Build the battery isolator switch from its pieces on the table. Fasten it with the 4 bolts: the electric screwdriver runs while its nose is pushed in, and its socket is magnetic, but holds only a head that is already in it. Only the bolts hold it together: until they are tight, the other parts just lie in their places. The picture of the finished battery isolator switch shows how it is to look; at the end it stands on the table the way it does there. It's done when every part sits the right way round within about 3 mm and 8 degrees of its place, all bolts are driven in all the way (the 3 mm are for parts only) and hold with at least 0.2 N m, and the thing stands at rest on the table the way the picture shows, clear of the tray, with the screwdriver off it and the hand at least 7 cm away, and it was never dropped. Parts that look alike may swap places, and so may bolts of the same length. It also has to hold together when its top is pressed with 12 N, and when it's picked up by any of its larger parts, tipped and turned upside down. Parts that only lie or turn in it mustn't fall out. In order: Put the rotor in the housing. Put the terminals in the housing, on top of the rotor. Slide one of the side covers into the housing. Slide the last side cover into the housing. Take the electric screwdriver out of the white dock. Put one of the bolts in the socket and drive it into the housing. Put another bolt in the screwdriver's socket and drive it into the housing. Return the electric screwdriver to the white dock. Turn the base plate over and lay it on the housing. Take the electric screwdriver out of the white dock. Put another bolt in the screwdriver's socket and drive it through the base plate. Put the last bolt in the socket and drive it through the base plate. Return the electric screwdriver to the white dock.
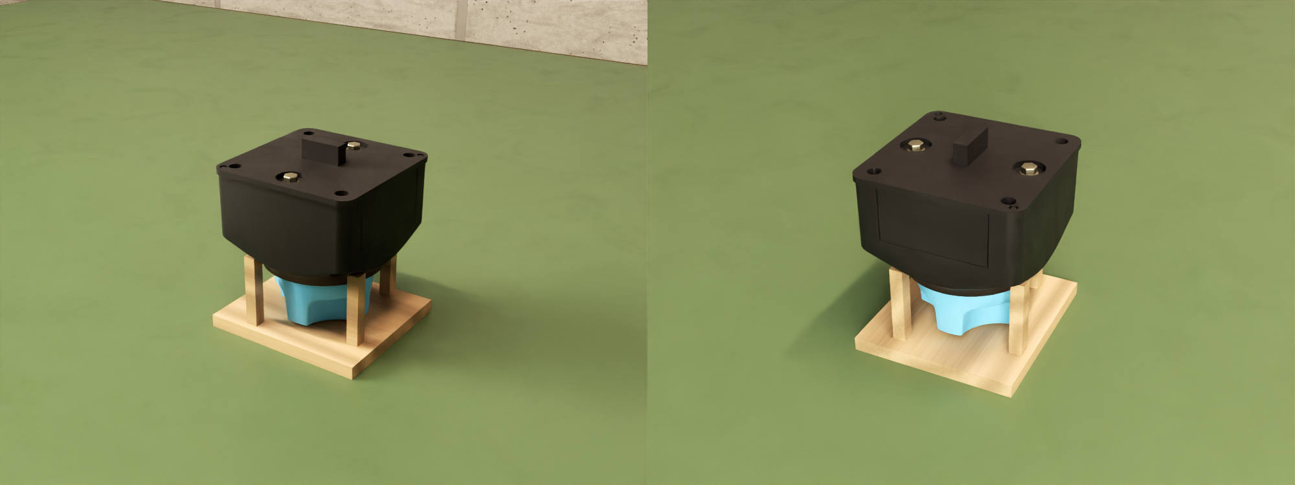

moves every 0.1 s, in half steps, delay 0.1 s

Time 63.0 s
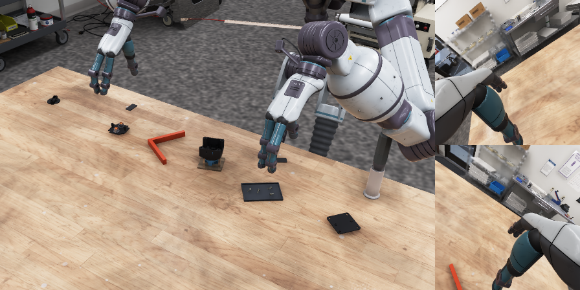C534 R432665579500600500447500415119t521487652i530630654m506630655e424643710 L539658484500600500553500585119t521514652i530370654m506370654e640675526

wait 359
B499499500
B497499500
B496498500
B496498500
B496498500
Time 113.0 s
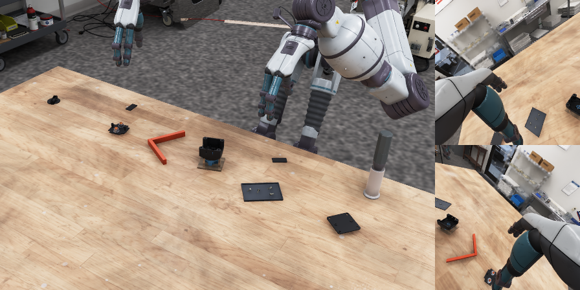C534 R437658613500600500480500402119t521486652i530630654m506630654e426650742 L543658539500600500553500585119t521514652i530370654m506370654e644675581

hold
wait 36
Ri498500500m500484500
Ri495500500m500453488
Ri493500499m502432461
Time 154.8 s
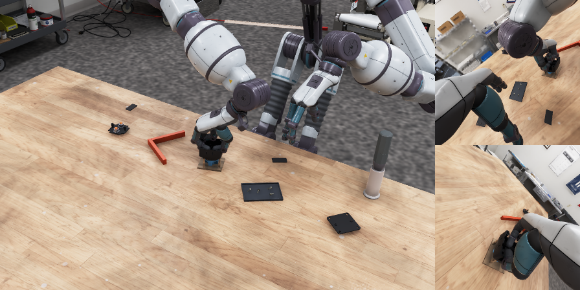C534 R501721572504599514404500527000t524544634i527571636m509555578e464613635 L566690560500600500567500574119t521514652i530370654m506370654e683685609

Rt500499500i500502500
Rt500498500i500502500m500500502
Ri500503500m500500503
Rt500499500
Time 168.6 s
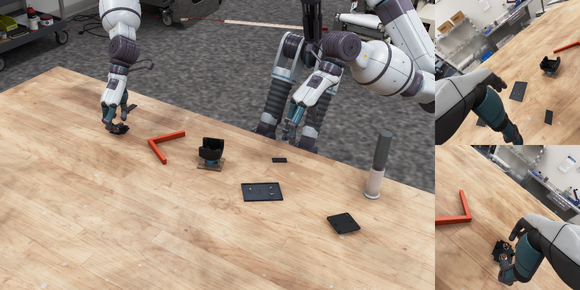C534 R420727617500600500463500407035t524520640i523596642m509554593e416611739 L566690560500600500567500574119t521514652i530370654m506370654e683685609

R500514500e500502492
R500510500
R500506500
hold
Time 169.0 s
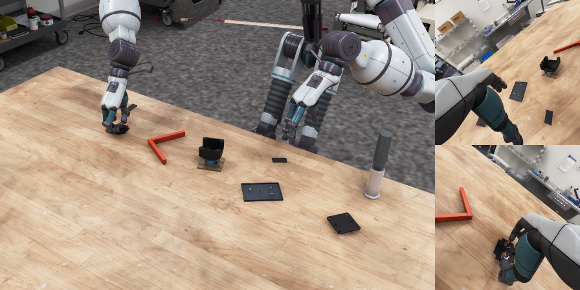C534 R420730618501600500463500407035t524520640i523596642m509554593e416612737 L566690560500600500567500574119t521514652i530370654m506370654e683685609

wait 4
Rt500501497i500498497
Rt500505493i501495493
Rt501508493i502492494
Rt500510496i501491497
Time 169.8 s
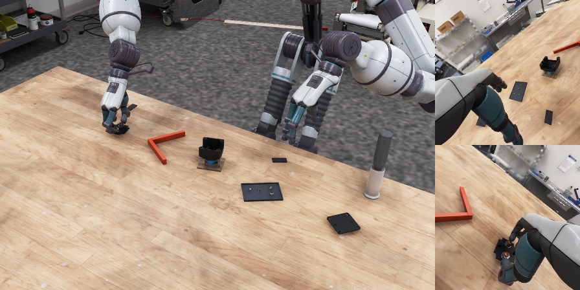C534 R420730618501600500463500407030t524523636i524593637m509554593e416612737 L566690560500600500567500574119t521514652i530370654m506370654e683685609

Rt500498503i500500501
Rt500500503i500499501m500500498
Rt500501501i501497498m500500497
Rt501504496m500500497
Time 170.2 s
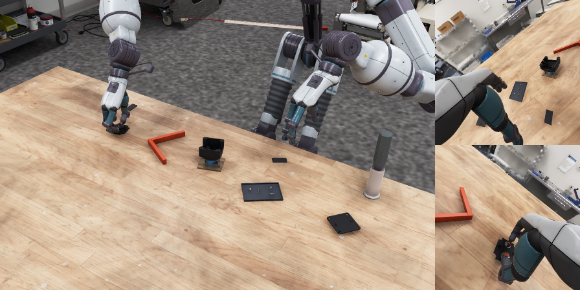C534 R420730618500600500463500407027t524525637i525591636m509554591e416612737 L566690560500600500567500574119t521514652i530370654m506370654e683685609

Rm500500497
hold
hold
Ri500496499m500500498
Rt500505499i501494499
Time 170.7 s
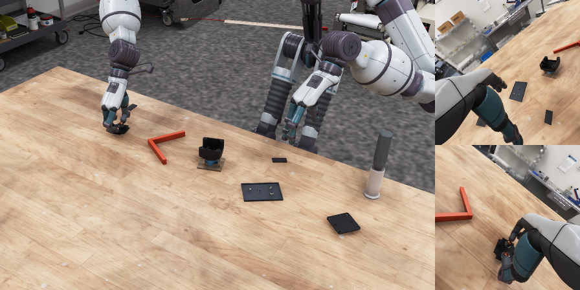C534 R420730618501600500463500407027t525525634i525591635m509554588e416612737 L566690560500600500567500574119t521514652i530370654m506370654e683685609

R500498500t500506498m500500498
R500494500i501493498m500500498
R500486500t500507498i501492498
R500478498t500508498m500501498
R500472498i501491498
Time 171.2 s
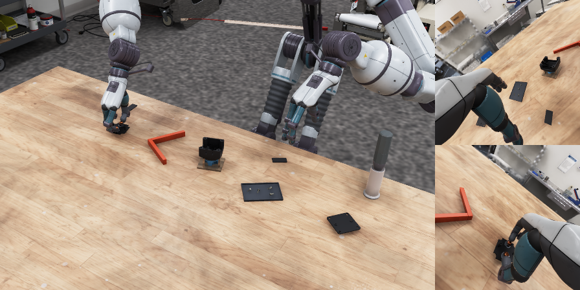C534 R420729618500600500464500407027t524526634i525591635m509554585e416612738 L566690560500600500567500574119t521514652i530370654m506370654e683685609

R502472498t500509497i501490497m500500498
R502476500m500500498
R500484500t501511497i502489496
R498490500i502488496m500500498
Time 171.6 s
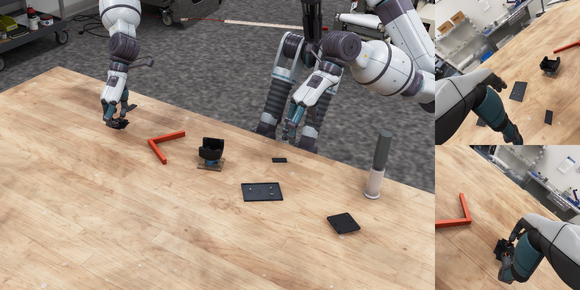C534 R420724617500600500464500407027t524526634i525590636m509555583e416609739 L566690560500600500567500574119t521514652i530370654m506370654e683685609

Rt501512497
Ri502487496m500500498
Rt501513496i502487495
Ri502486495m500501499
Rt501514496m500501499
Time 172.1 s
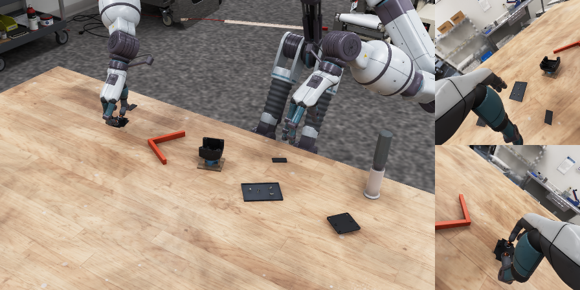C534 R420723617501600500463500407027t524526634i525590636m509555580e416609740 L566690560500600500567500574119t521514652i530370654m506370654e683685609

Rm500501499
Rm500500499
Rm500500499
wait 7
R500496500 L500496498
R502488500 L500494496
R508476496500496500500 L498496494
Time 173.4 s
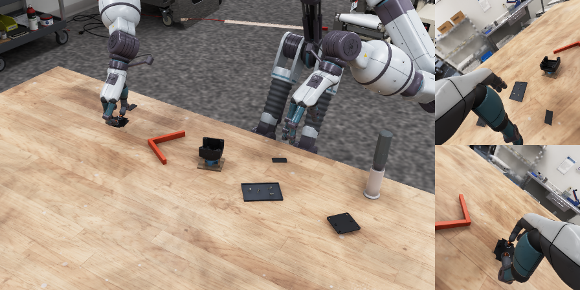C534 R420723617501600500464500407027t524526634i525590636m509556579e416609740 L566690560500600500567500574119t521514652i530370654m506370654e683685609

R516466492500492500500e498478498 L498500494
R528458483500484500500 L498504492498498500500
R539452475500476500500 L498506492
R553444465500468500500e500484486
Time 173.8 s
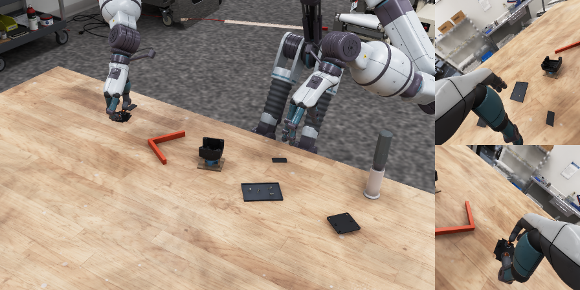C534 R424715615500600500471500404027t524526634i525590636m509556579e416605740 L566690558500600500566500575119t521514652i530370654m506370654e682685608

R563448463500462500500
R565452461500460500500
R563454459500460500500
R565454457502460498500e499482458
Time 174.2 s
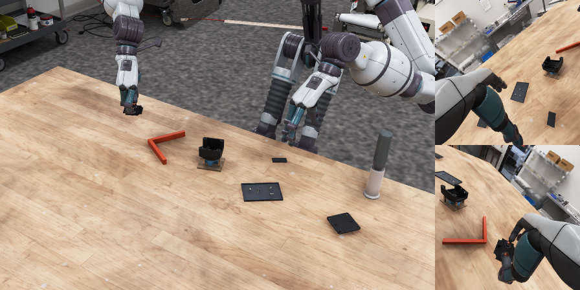C534 R437705607499600500497500400027t524526634i525590636m509556579e416601736 L565690558500600500566500575119t521514652i530370654m506370654e682685608

R567450457500460498500
R571450456500458498500
R573448456500458498500
R573460456502458498500
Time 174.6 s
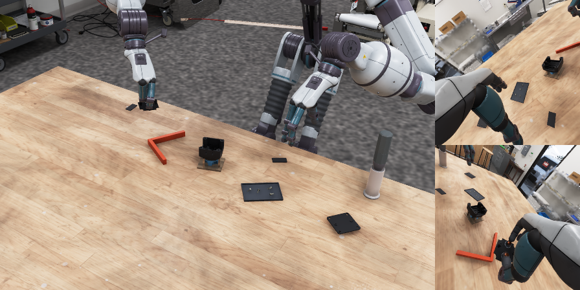C534 R451694599499600500527500404027t524526634i525590636m509556579e416597727 L565690558500600499566500575119t521514652i530370654m506370654e682685608

R573472456500458498500e507498436
R577488452500456498500
R581498450500454500500
R581514452500454500500e516530414
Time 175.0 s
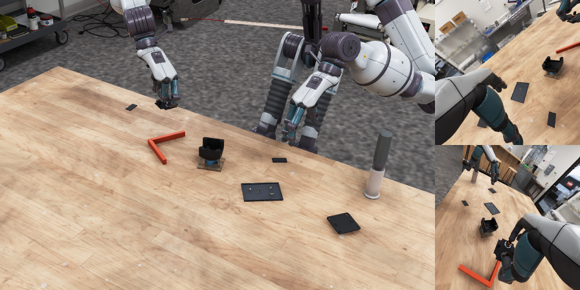C534 R466689589500600500555500416027t524526634i525590636m509556579e417596713 L565690558500600499566500575119t521514652i530370654m506370654e682685608

R577518452500454498500
R575520452500454498500
R577522454500454500500t502514496e528538409
R579520452500454500500
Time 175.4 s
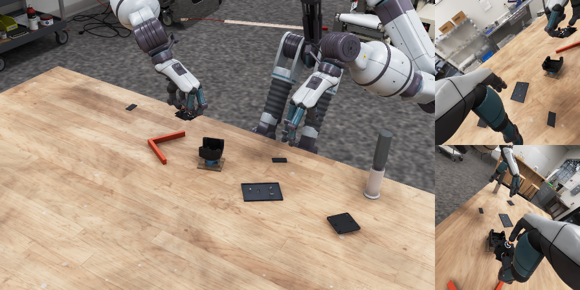C534 R483693580500600500579500439027t524526634i525590636m509556579e421604695 L565691558500600500566500575119t521514652i530370654m506370654e682685608

R579522452500454500500e540536405
R569524459500460500500
R553526467498468500500
R538526477500478500500e529524453
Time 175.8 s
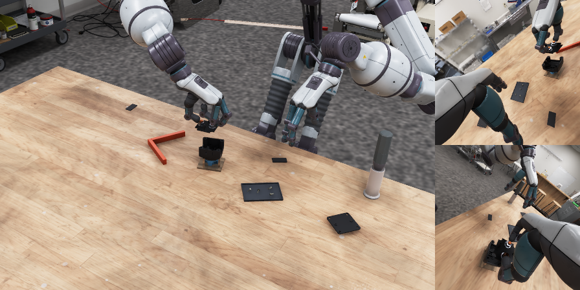C534 R496698571500600500593500463027t524526634i525590636m509556579e429611676 L565691558500600500566500575119t521514652i530370654m506370654e682685608

R524524485500486500500
R512520494
R502516500
R498506500
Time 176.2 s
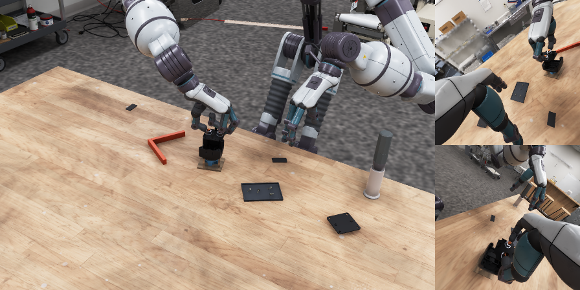C534 R502703568500600500597500474027t524526634i525590636m509556579e434616669 L565691558500600500566500575119t521514652i530370654m506370654e682685608

hold
hold
hold
R500500500500498500500
hold
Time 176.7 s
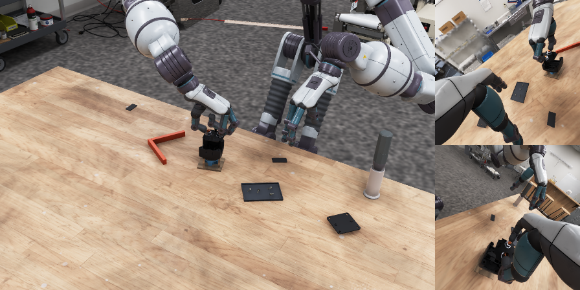C534 R502704568500600500597500474027t524526634i525590636m509556579e434617669 L565690558500600500566500575119t521514652i530370654m506370654e682685608

hold
hold
hold
hold
hold
hold
hold
hold
hold
hold
hold
hold
hold
hold
Rt501514496
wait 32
Rt500514496
hold
hold
hold
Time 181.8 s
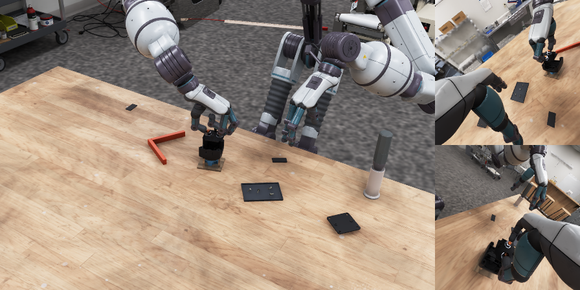C534 R502704568500600500597500475027t524526634i525590636m509556579e434617669 L565690558500600500566500575119t521514652i530370654m506370654e682685608

R500500502502500500500
R498504504506500502500
R496510506512500504500
R494518506518500506500t502514496
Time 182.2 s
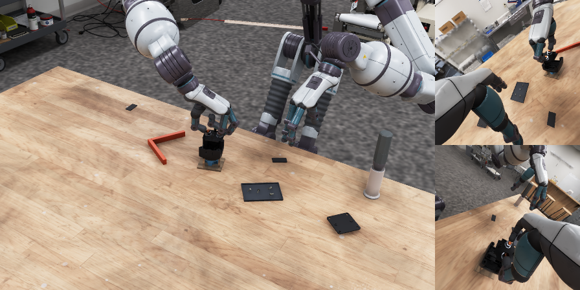C534 R502704568500600501597501475027t523526634i525590636m509556579e434617668 L565690558500600500566500575119t521514652i530370654m506370654e682685608

R494522506520498506500e521496468
R494522506516498504500
R496520504510500502500
R498516504
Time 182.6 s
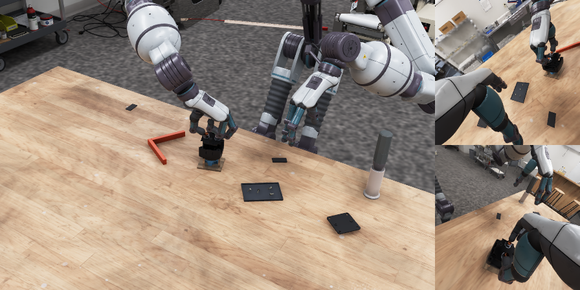C534 R500708570496599514597507476027t524526634i525590636m509556579e438616663 L565690558500600500566500575119t521514652i530370654m506370654e682685608

R500508500
hold
hold
hold
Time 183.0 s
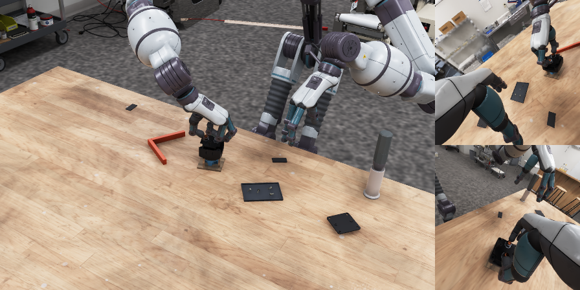C534 R500710571496599516597508476027t524526634i525590636m509556579e438618663 L565690558500600500566500575119t521514652i530370654m506370654e682685608

hold
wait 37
R500502500502500502500
R500504500504502502500
R500506500
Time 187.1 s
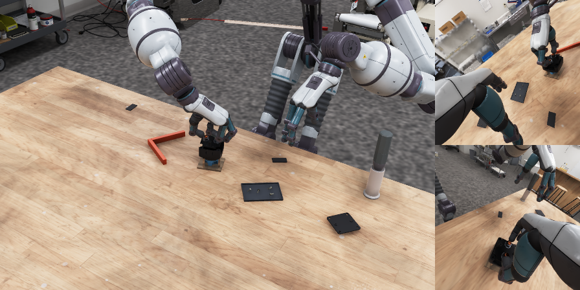C534 R500711571495599516597508476027t524526634i525590636m509556579e438618662 L565690558500600500566500575119t521514652i530370654m506370654e682685608

R500506500
R500504500t502514496
R502502498
hold
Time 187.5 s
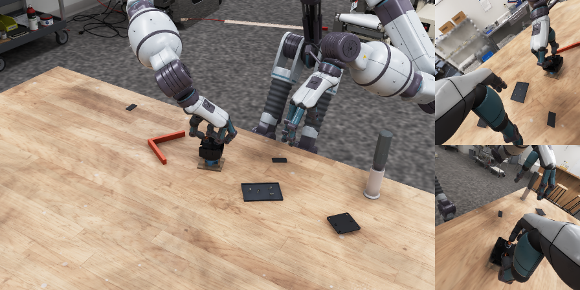C534 R500712571495598517597509475027t524526634i525590636m509556579e439618662 L565690558500600500566500575119t521514652i530370654m506370654e682685608

R502500498502500498500
R502500496502502496500
R500502496502502494500
R498502498500500494500
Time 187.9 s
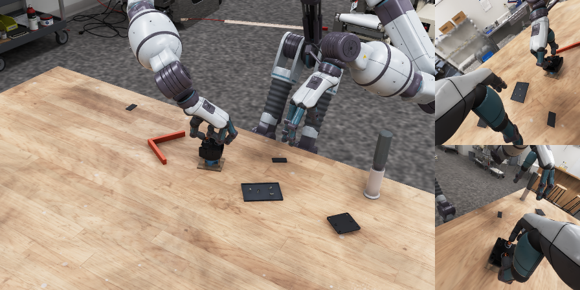C534 R501712570497598518597507475027t524526634i525590636m509556579e439619661 L565690558500600500566500575119t521514652i530370654m506370654e682685608

R496500500498500492500
R496500500498502492500
R498502500498502494500
R500502500496500496500e496502506
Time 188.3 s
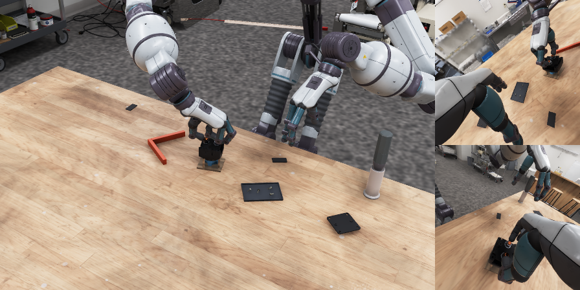C534 R500712570503598517597502474027t524526634i525590636m509556579e439622663 L565690558500600500566500575119t521514652i530370654m506370654e682685608

R500502500494500496500
R500500500494500498500
R500502502494500500500
R498500500494500502500
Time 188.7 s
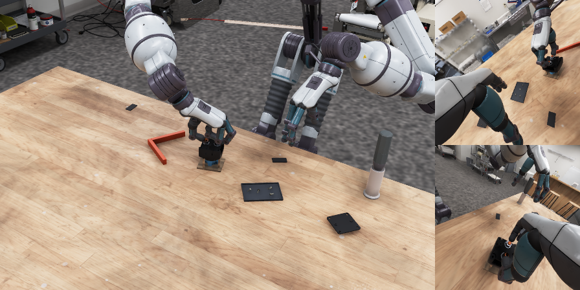C534 R500713570504599514597499474027t524525634i525590636m509556579e438623664 L565690558500600500566500575119t521514652i530370654m506370654e682685608

R498500502494500500500
R498500500494500500500
R500500500494500500500
R502500500494500502500
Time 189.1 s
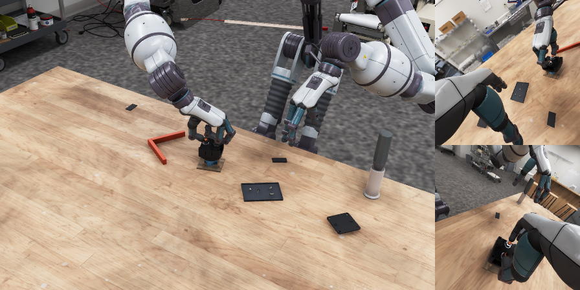C534 R500713570504599509597499474027t524526634i525590636m509556579e437623666 L565690558500600500566500575119t521514652i530370654m506370654e682685608

hold
R500500500496500500500
R500498502494500500500
R498500502
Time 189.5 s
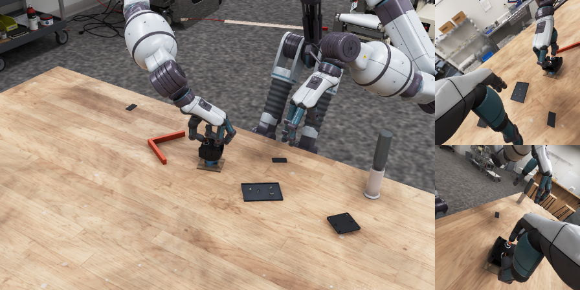C534 R500713569503600506597499474027t524526634i525590636m509556579e436623668 L565690558500600500566500575119t521514652i530370654m506370654e682685608

R498500502496500502500
R498500500496500502500
R500500500496500500500
R502500500496500500500
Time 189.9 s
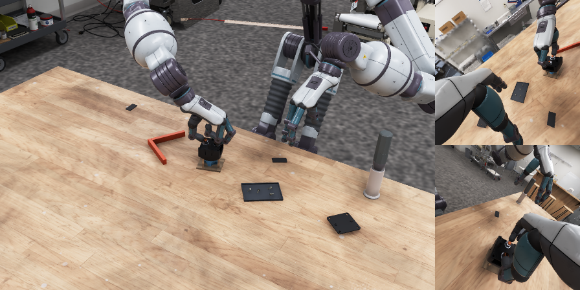C534 R500713570502600503597499474027t524526634i525590636m509556579e435623669 L565690558500600500566500575119t521514652i530370654m506370654e682685608

hold
R502500500500500500500
R500502498504500500500
hold
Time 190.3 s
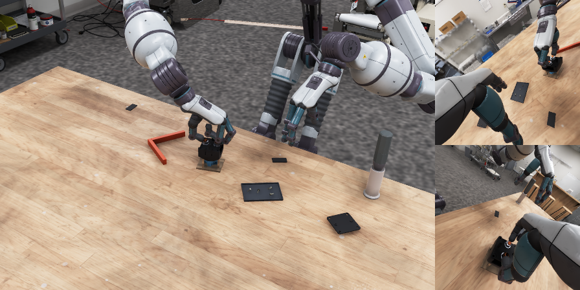C534 R500713570502600502597499474027t524526634i525590636m509556579e434623670 L565690558500600500566500575119t521514652i530370654m506370654e682685608

R500500498
hold
hold
hold
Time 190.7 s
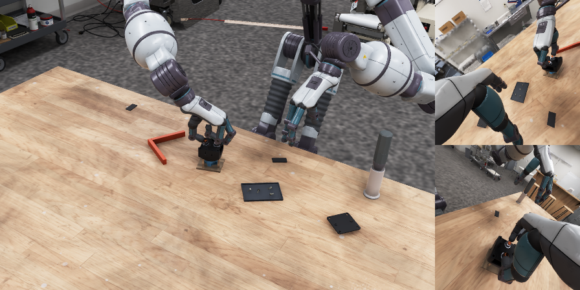C534 R500713569502600503597499474027t524526634i525590636m509556579e435623669 L565690558500600500566500575119t521514652i530370654m506370654e682685608

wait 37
R500500500
R500502500
R500506502e500498498
R500508502
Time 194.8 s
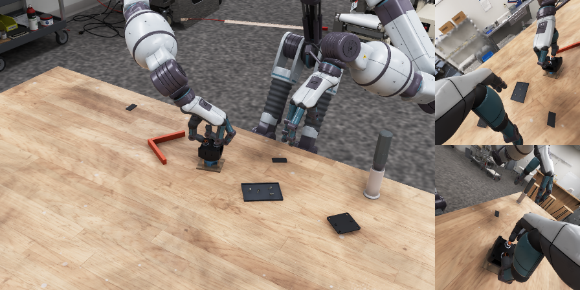C534 R500713569502600503597499474027t524526634i525590636m509556579e435623669 L565690558500600500566500575119t521514652i530370654m506370654e682685608

R500510500
R500510500500498500500
R500510500t500514496
R500510500498498500500
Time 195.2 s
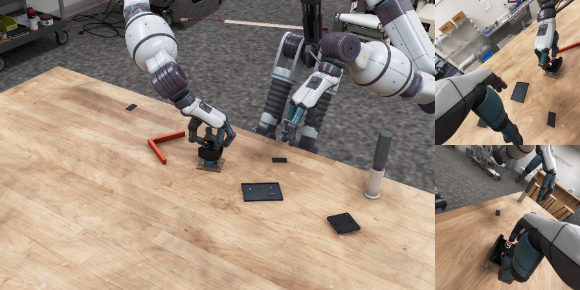C534 R500716570502600503597499475027t524526634i525590636m509556579e435624668 L565690558500600500566500575119t521514652i530370654m506370654e682685608

R500510502
R500510502
R500508500
R500508500
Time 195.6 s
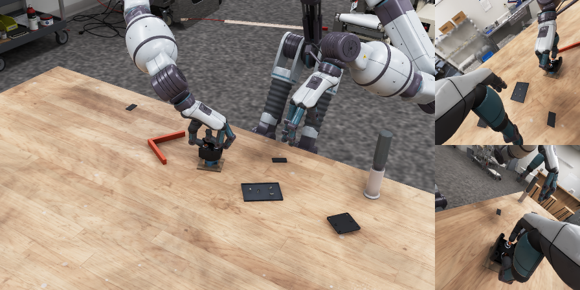C534 R500717570502600502597499476027t523526634i525590636m509556579e435625669 L565690558500600500566500575119t521514652i530370654m506370654e682685608

Rt502514496
R500500498
R500500500
hold
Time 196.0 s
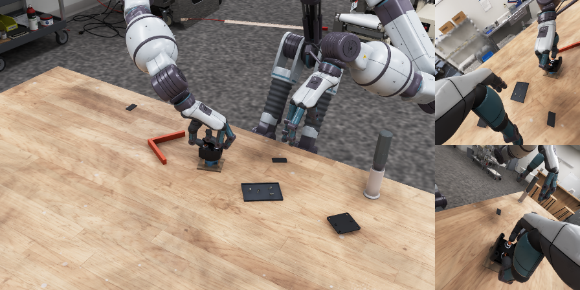C534 R500717569502600502597499476027t524526634i525590636m509556579e436625669 L565691558500600500566500575119t521514652i530370654m506370654e682685608

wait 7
Rt501509497i501491497
R500498500t500502499i500498499
R500496500t500499500i500501500
hold
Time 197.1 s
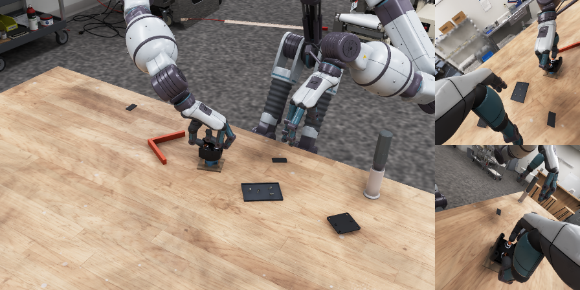C534 R500717570502600502597499476027t524526634i525590636m509556579e436625669 L565690558500600500566500575119t521514652i530370654m506370654e682685608

Rt500498500i500502500
Rt500497502i499504502m500499505
Rt498495505i498506506m500498509
Rt498497505m500498509
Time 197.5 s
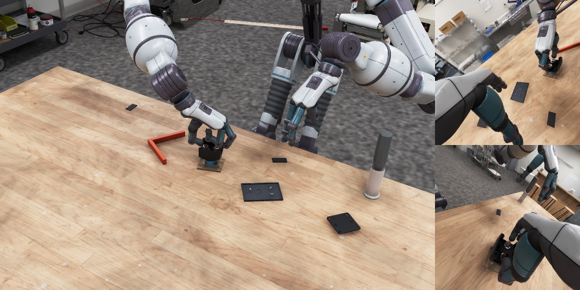C534 R500717570502600502597499476031t523523635i524593637m509555581e435625669 L565690558500600500566500575119t521514652i530370654m506370654e682685608

Rt498498503m500500507
Rt499499502m500501505
Rm500501504
R500496500t500500501
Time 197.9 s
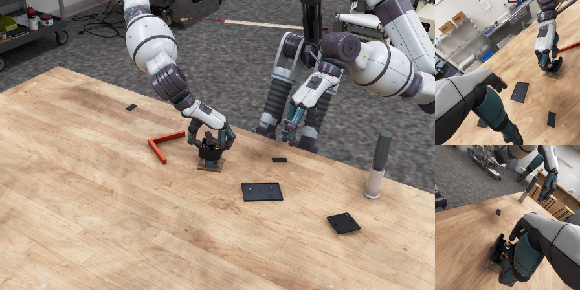C534 R500717570502600502597499476035t521520639i523597642m509554590e435625669 L565690558500600500566500575119t521514652i530370654m506370654e682685608

R500488500t502500500
R500476498
R500468496
R498462490
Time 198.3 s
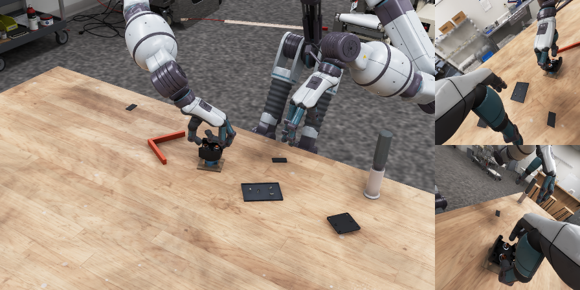C534 R500714569502600502597499476036t523520640i523597642m509555592e435624669 L565690558500600500566500575119t521514652i530370654m506370654e682685608

R496460482e502476490
R495460474
R493464472
R496474480
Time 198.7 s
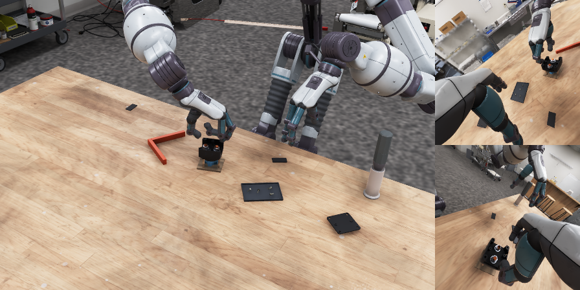C534 R499706565502600502597499476036t523520640i523597642m509555592e435620667 L565690558500600500566500575119t521514652i530370654m506370654e682685608

R496482488
R498492496
R500496498
hold
